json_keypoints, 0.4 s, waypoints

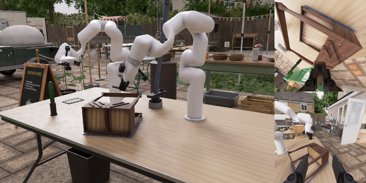R 434 -341 348, 32 95 -6, 95 -32 0, 58. L 466 100 261, 1 -49 -87, 65 67 -37, 11. Camera 1466 958 544, -77 -59 -23, -60 80 -3
{"right": {"points": [395.0, -454.7, 354.7, 396.6, -328.7, 348.0, 470.7, -354.0, 347.8]}, "left": {"points": [464.8, 159.0, 365.8, 476.0, 110.7, 255.5, 455.9, 89.9, 266.9]}}

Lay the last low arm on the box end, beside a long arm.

{"right": {"points": [380.8, -543.1, 326.6, 401.1, -418.9, 316.6, 470.5, -455.0, 316.3]}, "left": {"points": [478.6, 135.0, 351.4, 482.1, 134.7, 231.0, 475.0, 116.0, 232.6]}}
